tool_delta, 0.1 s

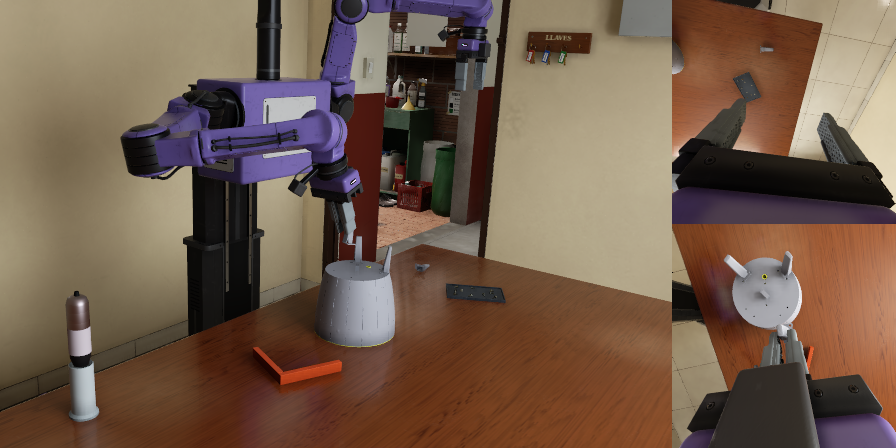R 33 356 1331, 25 94 24, 77 -4 -64, 10. L 372 96 1901, 0 100 0, 62 0 78, 94. Base. Camera 619, 1 26 97, 100 -4 0

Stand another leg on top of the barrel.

R507479508511508479498 L500500500
